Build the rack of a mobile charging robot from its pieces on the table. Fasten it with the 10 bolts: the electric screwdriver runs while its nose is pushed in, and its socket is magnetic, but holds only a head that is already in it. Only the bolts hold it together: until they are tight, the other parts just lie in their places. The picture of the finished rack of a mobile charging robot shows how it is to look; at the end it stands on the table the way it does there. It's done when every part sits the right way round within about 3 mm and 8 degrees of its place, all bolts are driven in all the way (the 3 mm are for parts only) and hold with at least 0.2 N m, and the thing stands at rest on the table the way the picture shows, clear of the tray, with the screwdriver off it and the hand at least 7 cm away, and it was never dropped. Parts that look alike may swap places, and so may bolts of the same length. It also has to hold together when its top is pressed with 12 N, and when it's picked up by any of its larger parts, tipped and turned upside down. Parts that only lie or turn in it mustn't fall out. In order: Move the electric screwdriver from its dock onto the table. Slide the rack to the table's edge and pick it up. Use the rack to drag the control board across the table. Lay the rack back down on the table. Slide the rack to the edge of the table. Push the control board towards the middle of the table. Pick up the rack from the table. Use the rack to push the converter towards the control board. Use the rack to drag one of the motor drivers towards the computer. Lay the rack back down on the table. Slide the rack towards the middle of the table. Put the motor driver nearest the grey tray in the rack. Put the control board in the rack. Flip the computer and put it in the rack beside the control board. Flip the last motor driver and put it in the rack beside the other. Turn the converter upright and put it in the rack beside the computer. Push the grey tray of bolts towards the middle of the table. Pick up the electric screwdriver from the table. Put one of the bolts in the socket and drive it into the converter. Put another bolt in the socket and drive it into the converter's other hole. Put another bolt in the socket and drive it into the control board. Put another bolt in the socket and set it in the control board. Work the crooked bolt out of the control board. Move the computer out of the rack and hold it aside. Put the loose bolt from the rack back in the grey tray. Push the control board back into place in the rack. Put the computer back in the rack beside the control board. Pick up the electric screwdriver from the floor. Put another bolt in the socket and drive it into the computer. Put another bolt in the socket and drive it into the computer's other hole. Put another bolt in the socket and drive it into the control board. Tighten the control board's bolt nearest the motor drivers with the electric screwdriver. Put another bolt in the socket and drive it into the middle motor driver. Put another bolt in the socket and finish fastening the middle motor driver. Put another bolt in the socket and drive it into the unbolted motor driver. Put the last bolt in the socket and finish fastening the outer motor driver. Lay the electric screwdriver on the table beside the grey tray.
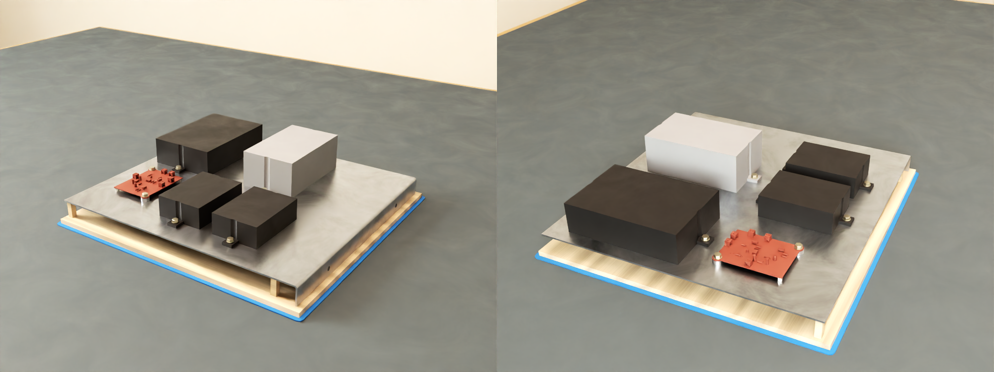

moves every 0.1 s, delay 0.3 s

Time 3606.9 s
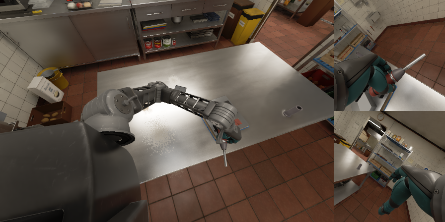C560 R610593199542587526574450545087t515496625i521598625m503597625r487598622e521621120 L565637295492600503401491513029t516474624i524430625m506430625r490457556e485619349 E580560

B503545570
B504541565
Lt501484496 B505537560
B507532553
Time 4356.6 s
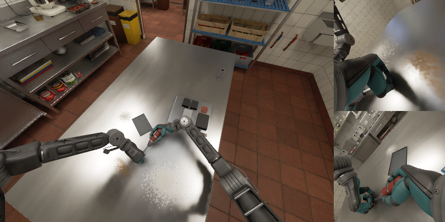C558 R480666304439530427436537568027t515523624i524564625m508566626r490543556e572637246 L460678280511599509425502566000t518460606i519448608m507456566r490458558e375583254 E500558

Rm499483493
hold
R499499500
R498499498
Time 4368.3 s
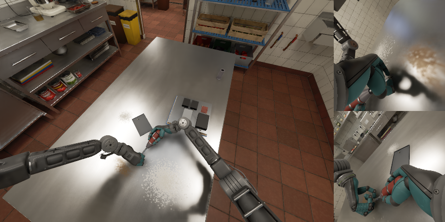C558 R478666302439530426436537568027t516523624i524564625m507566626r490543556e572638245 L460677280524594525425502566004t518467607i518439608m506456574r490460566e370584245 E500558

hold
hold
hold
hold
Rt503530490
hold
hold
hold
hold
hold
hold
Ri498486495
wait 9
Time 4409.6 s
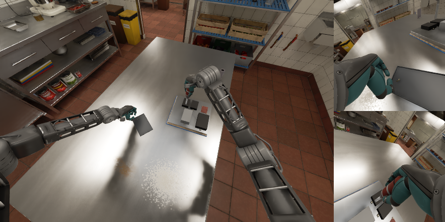C558 R533627365499600498480502598027t515523624i524564625m507566626r490543556e584611270 L443670345524597495473502404002t517465606i518440608m506456574r490460566e380577261 E500558

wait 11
Rt504531489
hold
hold
hold
Rt502531489
hold
hold
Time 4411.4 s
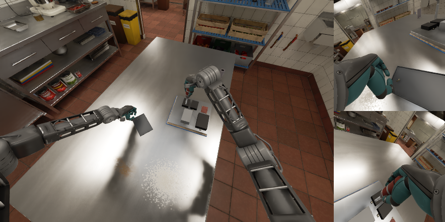C558 R533627365499600498480502598027t516523624i524564625m507566626r490543556e584611270 L443670345524597495473502404002t517465606i518440608m506456574r490460566e380577261 E500558

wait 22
Rt501531489
hold
hold
hold
hold
hold
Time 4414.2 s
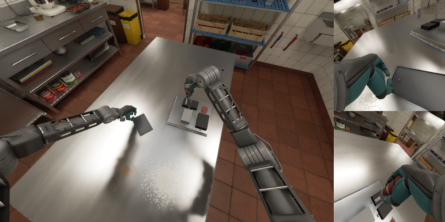C558 R533627365499600498480502598027t515523624i524564625m507566626r490543556e584611270 L443670345524597495473502404002t517465606i518440608m506456574r490460566e380577261 E500558

Rt503531489
hold
hold
hold
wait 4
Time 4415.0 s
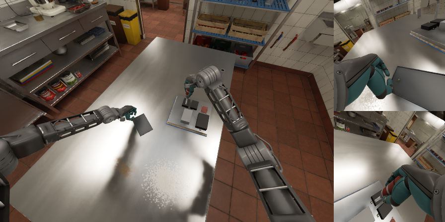C558 R533627365499600498480502598027t515523624i524564625m507566626r490543556e584611270 L443670345524597495473502404002t517465606i518440608m506456574r490460566e380577261 E500558

hold
hold
hold
hold
hold
hold
hold
hold
hold
hold
hold
hold
hold
hold
hold
hold
hold
hold
Ri498488496
hold
hold
hold
hold
hold
hold
hold
hold
hold
hold
hold
hold
hold
hold
hold
hold
hold
hold
hold
hold
hold
hold
hold
hold
hold
hold
hold
hold
hold
hold
hold
hold
hold
hold
hold
hold
hold
Rm499483493
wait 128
Rt502531489
hold
hold
hold
hold
hold
hold
hold
hold
hold
hold
hold
hold
hold
hold
hold
hold
hold
hold
hold
hold
hold
hold
hold
hold
hold
hold
hold
hold
hold
hold
hold
hold
hold
hold
hold
hold
hold
hold
hold
hold
hold
hold
hold
hold
hold
hold
hold
hold
hold
hold
hold
hold
hold
hold
hold
hold
L502502499500498500500
L506507498500495500500
L509512496500492500500
L511514496500491500500
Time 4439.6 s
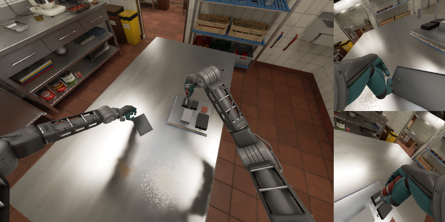C558 R533627365499600498480502598027t515523624i524564625m506566626r490543556e584611270 L443670345524597495473502404002t517465606i518440608m506456574r490460566e380577261 E500558

L508513497500493500500
L504512499500496500500
L500509501
L500505501
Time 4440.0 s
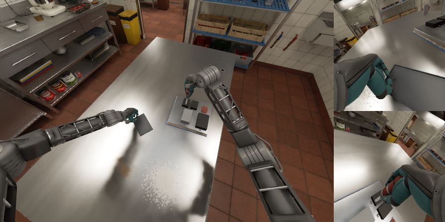C558 R533627365499600498480502598027t515523624i524564625m506566626r490543556e584610270 L447675343524597498484501401002t517465606i518440608m506456574r490460566e381582260 E500558

hold
hold
Li500499501
hold
hold
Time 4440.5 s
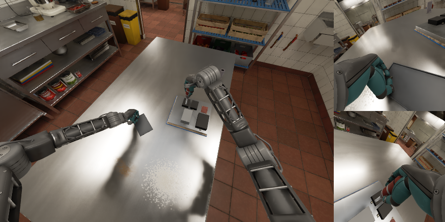C558 R532627365499600498480502598027t515523624i524564625m506566626r490543556e584611270 L448678343524597498486502401001t517465606i518441607m506457574r490460566e382586260 E500558

hold
Lt500496500i500504501e501497502
L500499500
Lt500496500i500505500
L500499499i501505500
Lt500497500
Lt500496500
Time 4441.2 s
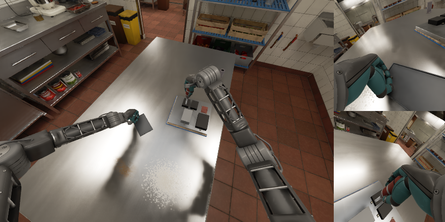C558 R533627365499600498480502598027t515523624i524564625m506566626r490543556e584611270 L447677344524597498486502401000t518462607i519444608m506457574r490460566e382585260 E500558

Lt500500499i500501499
Lt500498497i500504497m500500499r500500499
Lt501497497m500500497r500500497
Lt501495497i501505497
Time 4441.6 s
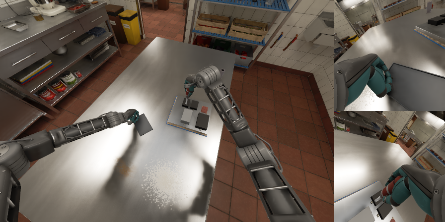C558 R533627365499600498480502598027t515523624i524564625m506566626r490543556e584610270 L447677343524597498486502401000t517460607i519447609m506457574r490460566e382585260 E500558

L500499501i501505497m500500497r500500497
L500496501t501494498i501506497m500500497r500500497
L500493500t501494497m500500497
L500490500m500500497r500500497
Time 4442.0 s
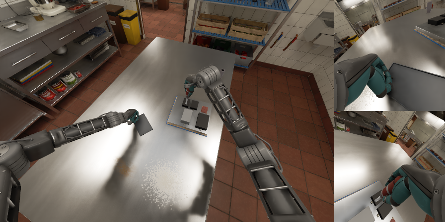C558 R533627365499600498480502598027t515523624i524564625m506566626r490543556e584610270 L447677343524597498486501401000t518460606i519449607m506456571r490460563e382585260 E500558

L500490500m500500497r500499497
Lm500500497
Lm500500497r500499498
Lm500500497r500499498
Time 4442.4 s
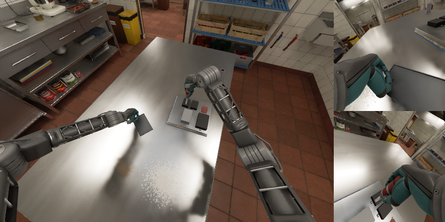C558 R533627365499600498480502598027t515523624i524564625m506566626r490543556e584610270 L447674343524597498486502401000t518460606i519449607m506456568r490460559e381584260 E500558

Lm500499498
Lr500499499
Lm500499499
hold
hold
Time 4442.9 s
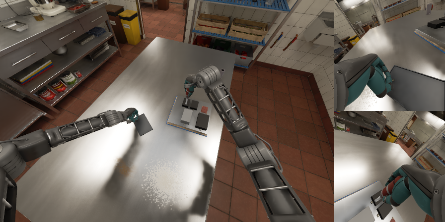C558 R533627365499600498480502598027t515523624i524564625m506566626r490543556e584610270 L447673343524597498486502401000t518460606i519449607m506455563r490457556e381583260 E500558

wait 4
L499496501t501495497i501504497m500500501
L496490501t500499499i500499499m500500502r500501504
L492489502t500504500i499493500m500501506r500501507
L488493502t500506501i499492501m500501510r500500507
L490497502t500505501r500501506
L494499501
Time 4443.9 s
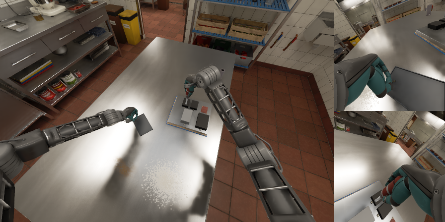C558 R533627365499600498480502598027t515523624i524564625m506566626r490543556e584610270 L447671343524597498486502401000t518460606i519448607m507455564r490458558e380582259 E500558

Lm500500502
hold
hold
hold
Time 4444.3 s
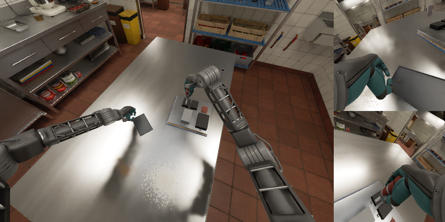C558 R533627365499600498480502598027t515523624i524564625m506566626r490543556e584610270 L443670344524597498486502401001t517465606i518441608m507456573r490459565e378580258 E500558

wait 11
Rm499483492
hold
hold
hold
hold
hold
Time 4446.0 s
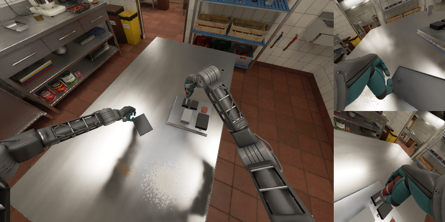C558 R533627365499600498480502598027t515523624i523564625m506566626r490543556e584610270 L443670344524597498486502401002t517465607i518441608m507456574r490459566e378580258 E500558

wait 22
L500500501500504500500
L501500501500508500500e504491506
Rm500484493 L501500502500509500500
Rt501531489 L500500502500508500500
L499500501500505500500
hold
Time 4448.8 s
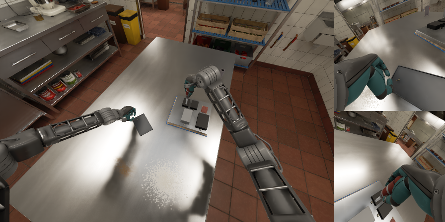C558 R533627365499600498480502598027t515523624i523564625m506566626r490543556e584610270 L443670344524597497481501402002t517465607i518441608m507456574r490459566e379579259 E500558

Rt502531489
hold
hold
hold
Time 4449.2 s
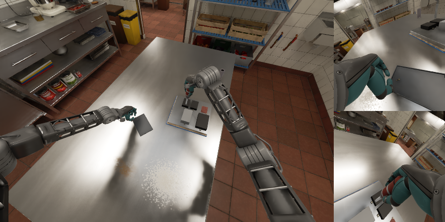C558 R533627365499600498480502598027t514523624i523564625m506566626r490543556e584611270 L443670344523597495473501404002t517465607i518441608m507456574r490459566e380577261 E500558

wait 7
Rt503531489
hold
hold
hold
hold
hold
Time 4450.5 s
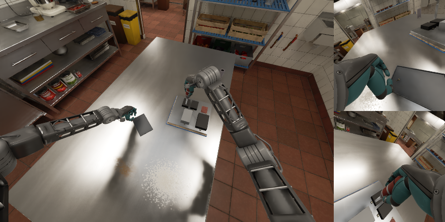C558 R533627365499600498480502598027t515523624i523564625m506566626r490543556e584611270 L443670344524597495473502404002t517465607i518441608m507456574r490459566e380577261 E500558

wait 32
L502502500
L506507499
L510512498
Rt503531489 L511515498
L508515498
L504513499
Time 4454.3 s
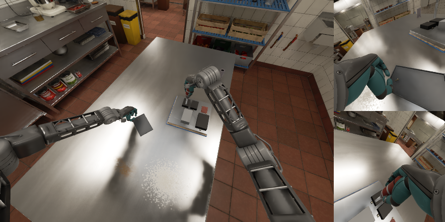C558 R532627365499600498480502598027t515523624i523564625m506566626r490543556e584611270 L445672344523597495473502404002t517465607i518441608m507456574r490459566e381578261 E500558

L501509500
L500505500
hold
L500502499500500500500
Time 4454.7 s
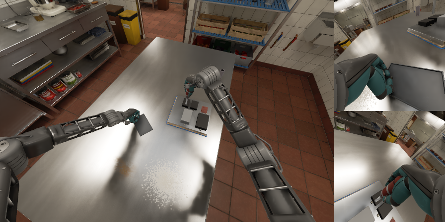C558 R533627365499600498480502598027t515523624i523564625m506566626r490543556e584611270 L448678343524597495473501404002t517465607i518441608m507456574r490459566e383582262 E500558

hold
hold
hold
Li499499501
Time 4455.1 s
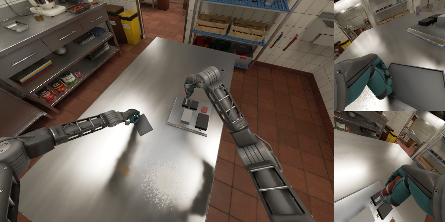C558 R533627365499600498480502598027t515523624i523564625m506566626r490543556e584611270 L448678343524597496473502404001t517465607i519442608m507456574r490459566e383583262 E500558

hold
Lt500495500i500504501
L499500500
Li501505500
L500500499i501506499
L500500499t500497500
Lt500497500
Lt500499498i500502498
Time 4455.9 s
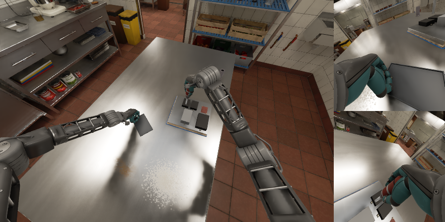C558 R533627365499600498480502598027t515523624i523564625m506566626r490543556e584611270 L448678343524597496473502404000t517461607i519445609m507456574r490459566e383582262 E500558

Lt501497497i501504497m500500498r500500498
Lt501495496i501506496m500500497r500500497
Lm500500497
L500499501m500500497r500500497
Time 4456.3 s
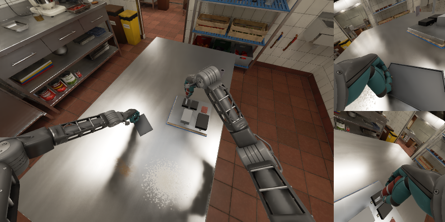C558 R533627365499600498480502598027t515523624i523564625m506566626r490543556e584611270 L448678343524597495473502404000t517460607i519447609m507456574r490459566e383582262 E500558

L500496500m500500497r500500497e500495502
L500493500m500500497
L500490500m500500497r500500497
L500490500m500500497
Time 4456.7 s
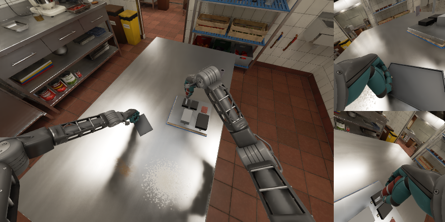C558 R533627365499600498480502598027t515523624i523564625m506566626r490543556e584611270 L448678343524597495473502404000t518461606i519448608m507456571r490459562e383582262 E500558

L500493500m500500497r500499497
Lm500500497
hold
Lm500499498r500499499
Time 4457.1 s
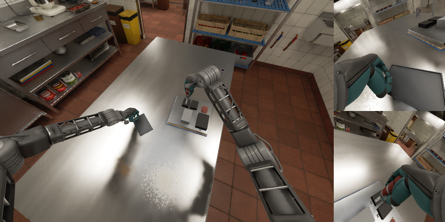C558 R533627365499600498480502598027t515523624i523564625m506566626r490543556e584610270 L447674343524597495473502404000t518461606i519448608m507456567r490459559e382579262 E500558

hold
Lr499499499
Li501506496
hold
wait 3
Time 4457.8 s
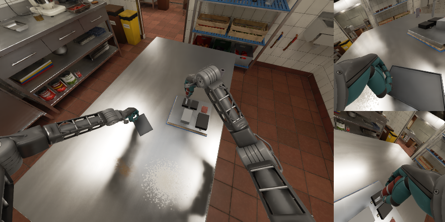C558 R533627365499600498480502598027t515523624i523564625m506566626r490543556e584610270 L447673343524597495473502404000t518461606i519448608m507455563r489457556e382579262 E500558

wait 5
Lt500494497
L500500500500499500500
L501501500500494500500
L501501499500489500500
L501502498500485500500
L500501498500482500500
L500502499500481500500
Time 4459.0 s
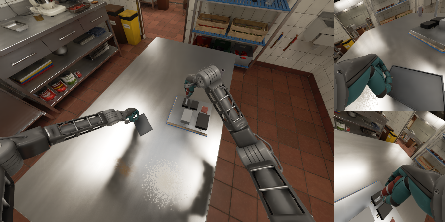C558 R532627365499600498480502598027t515523624i523564625m506566626r490543556e584610270 L448673343524597496478502402000t518461606i519448608m507455563r489457556e381580261 E500558

L500501499500481500500
L501501499500481500500
L502501498501481500500
L502502498501482500500e506508503
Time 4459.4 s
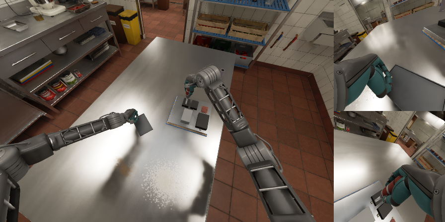C558 R533627365499600498480502598027t515523624i523564625m506566626r490543556e584610270 L448674342524597502503501400000t518461606i519448608m507455563r489457556e380587258 E500558

L501502498500482500500
L500501499500481500500
L501501498500481500500
L502501498500481501500
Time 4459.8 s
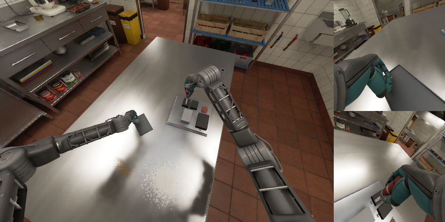C558 R533627365499600498480502598027t515523624i523564625m506566626r490543556e584610270 L448675342523597509529502404000t518461606i519448608m507455563r489457556e381591258 E500558

L501502498500481501500
L502501499500481500500e513506509
L501500499500482500500
L501500499500482500500
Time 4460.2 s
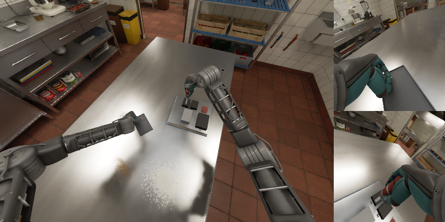C558 R533627365499600498480502598027t515523624i523564625m506566626r490543556e584610270 L448675341519597515554502416000t517461606i519448608m507455563r489457556e385595260 E500558

L501501498500481500500
L502500498500481501500
L502500498499481501500
L502500499499481500500
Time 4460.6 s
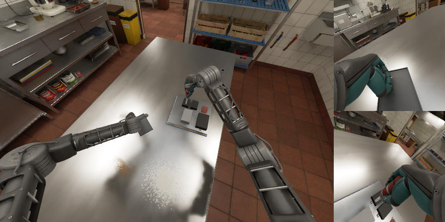C558 R533627365499600498480502598027t515523624i523564625m506566626r490543556e584610270 L448675341516597519574501433000t517461606i519448608m507455563r489457556e390598263 E500558

L501501499500482500500e516505508
L501500499500483500500
L501501499500485500500
L501504500500490500500
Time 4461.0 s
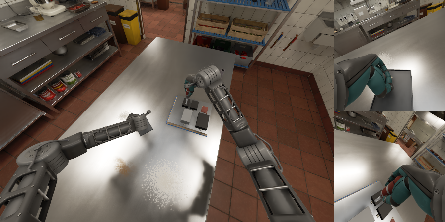C558 R533627365499600498480502598027t515523624i523564625m506566626r490543556e584610270 L449675340510597522590501456000t517461606i519448608m507455563r489457556e397601266 E500558

L501506500t500496498i501504497
L500503500500499501500t500499500i500501500
L500501500t500502500i500498500
Lt500504500i500496500
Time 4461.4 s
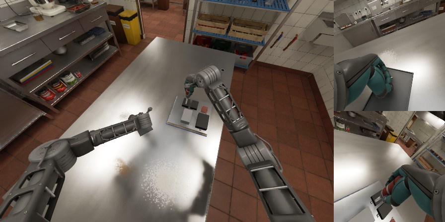C558 R533627365499600498480502598027t515523624i523564625m506566626r490543556e584610270 L449677340506597523596501473000t517461606i519448608m507455563r489457556e402603268 E500558

Lt500507500i499491500m500500501r500500501
Lt500505500m500501505r500501505
Lm500502507
Lm499501507r501501505
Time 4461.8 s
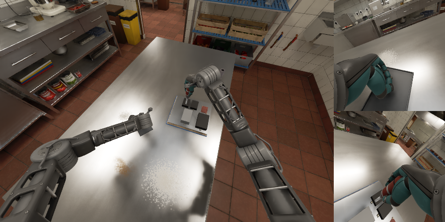C558 R533627365499600498480502598027t515523624i523564625m506566626r490543556e584610270 L449677339505597523596502473000t517463606i519445608m507455563r489457556e403604268 E500558

Lm499500506r501501505
Lr501501505
L500498500
L500493500m500500502
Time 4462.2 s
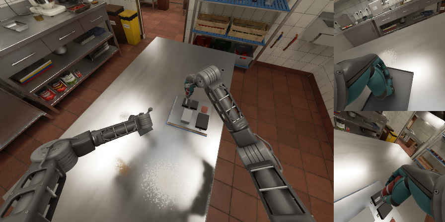C558 R533627365499600498480502598027t515523624i523564625m506566626r490543556e584610270 L449677339505597523596502473004t517467606i518439608m506457570r490458561e403604268 E500558

L500486501
L500479501
L499478501
Rt502531489 L500486501
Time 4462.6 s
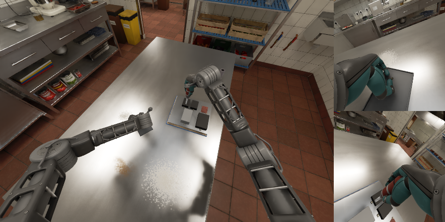C558 R533627365499600498480502598027t515523624i523564625m506566626r490543556e584610270 L449675339505597523596502473004t517467606i518438608m506457574r490459566e403604268 E500558

hold
hold
hold
hold
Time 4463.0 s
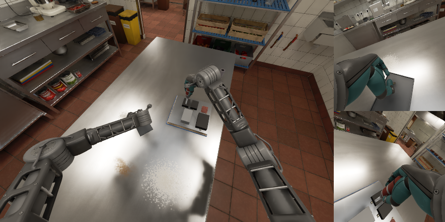C558 R532627365499600498480502598027t515523624i523564625m506566626r490543556e584610270 L449669340505597523596502473004t517467606i518438608m506457574r490459566e401601268 E500558

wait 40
Lt500498500i500502499
L500500501500504500500t500498499i500503498m500500499e496495500
L500500501499510500500t501496498i501505498m500500497r500500498
L499500501499515501500t501495497i501506497m500500497r500500497
L499500501499518501500m500500497
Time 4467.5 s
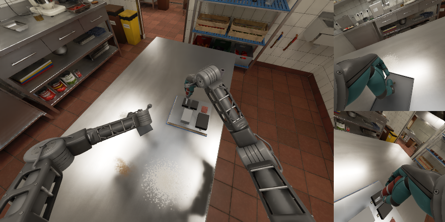C558 R533627365499600498480502598027t515523624i523564625m506566626r490543556e584610270 L449669340505597523596502473004t517467606i518439608m506457574r490459566e401601268 E500558

L500500501499520501500t500497499i500503499m500500497r500500497
L499500502499520501500t499503503i499496503m500500502r500501503
L499500502499520501500t499504503m500500502
L500499502499520500500e486489494
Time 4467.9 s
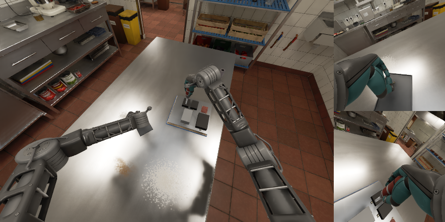C558 R533627365499600498480502598027t515523624i523564625m506566626r490543556e584610270 L449669340508597521589502455000t518462604i519445605m506457571r490459563e397599267 E500558

L500500502498520500500m500500502
L500499502498520501500
L500500502499520501500m500499502
L500499502499520501500
